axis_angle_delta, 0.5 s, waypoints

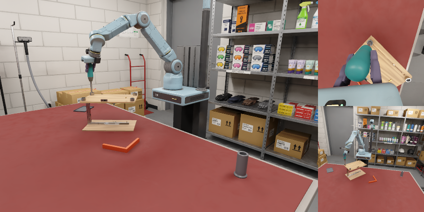R 640 -151 335, 7 -34 -94, -98 -22 0, 34. Base. Camera 1227 1086 450, -66 -70 -26, -73 68 1

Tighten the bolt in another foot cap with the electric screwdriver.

position: -1.7 1.8 3.7; rotation: 0.04 -0.08 -1.00 1.0; gripper: 0.0
